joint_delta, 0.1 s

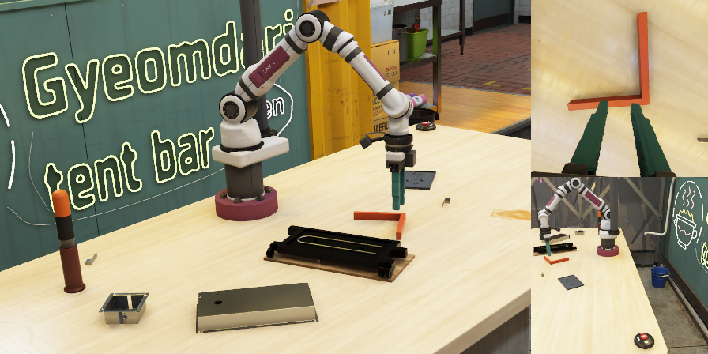R joints -22 41 97 -14 49 -12, 398 156 64, 0 -2 -100, -38 92 -2, 29. Camera 1545 -1274 748, -72 63 -31, 67 74 -7

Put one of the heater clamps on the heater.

R444533436505533526500
